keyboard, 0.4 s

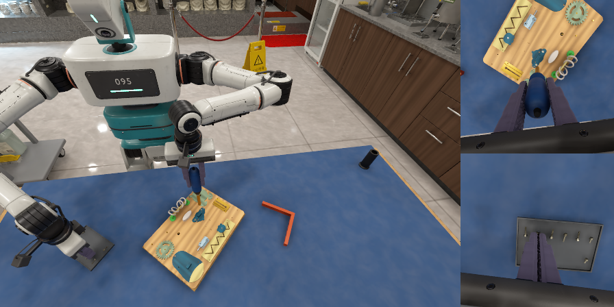R -453 744 221, 1 100 -1, -85 1 52, 2. L -98 553 384, 0 100 0, -99 0 -17, 32. Base. Camera 768, 2 73 68, 100 -2 0

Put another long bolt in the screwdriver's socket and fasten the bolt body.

R> d35 r15 w31 k3 q21 l14 x2 L> a59 r28 w13 x10
